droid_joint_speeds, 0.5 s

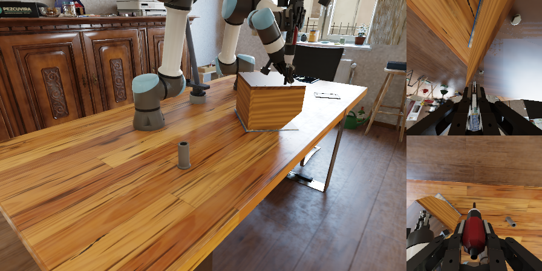R joints 1 13 64 78 90 -3, 639 -280 421, 0 0 -100, 6 -100 0, 30. L joints 43 34 65 91 123 -73, 563 -60 239, 29 48 -83, -87 49 -2, 6. Camera 989 -1130 489, -58 69 -43, 76 64 1

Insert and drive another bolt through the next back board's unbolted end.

[0.00, 0.00, 0.00, 0.00, 0.00, 0.00, 0.77, 0.11, 0.14, -0.11, -0.24, 0.35, 0.26, 1.00]
